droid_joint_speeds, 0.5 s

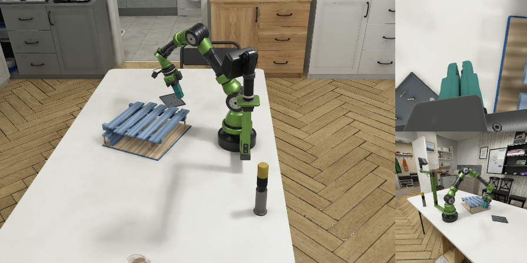R joints 12 29 -29 100 -22 84 120, 276 -238 114, -35 4 -94, 11 99 0, 6. Camera 27 1501 971, 8 -85 -52, -100 -8 -3

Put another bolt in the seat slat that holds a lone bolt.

[-0.05, -0.55, 0.20, 0.52, 0.25, -0.67, -0.52, 1.00]
